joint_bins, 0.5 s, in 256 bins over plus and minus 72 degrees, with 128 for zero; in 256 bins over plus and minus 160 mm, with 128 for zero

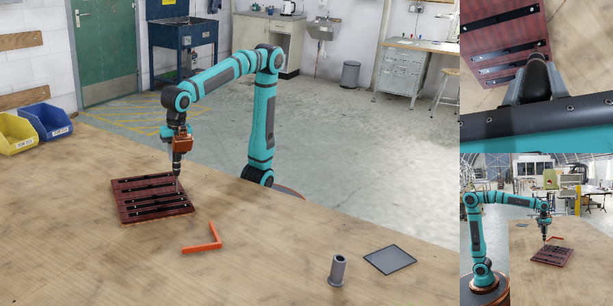R joints 7 -5 106 0 77 -62, 606 -72 185, 0 0 -100, -81 58 0, 32. Base. Camera 1671 808 858, -77 -47 -43, -54 84 5

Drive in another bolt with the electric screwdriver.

128 127 130 128 127 128 0 128 128 128
